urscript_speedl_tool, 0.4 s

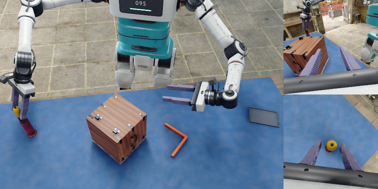R -542 911 636, -31 89 -35, -74 1 67, 60. L 119 843 693, -91 26 33, 35 0 94, 60. Base. Camera 1091, 0 78 63, 100 -1 0

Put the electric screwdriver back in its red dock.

speedl(in_tool([0.000, -0.002, -0.123, 0.00, 0.00, 0.00]), a=5) # right
rq_move(136) # right
speedl(in_tool([0.000, 0.000, 0.000, 0.00, 0.00, 0.00]), a=5) # left
rq_move(136) # left
set_base([0.000, 0.000, 0.000])
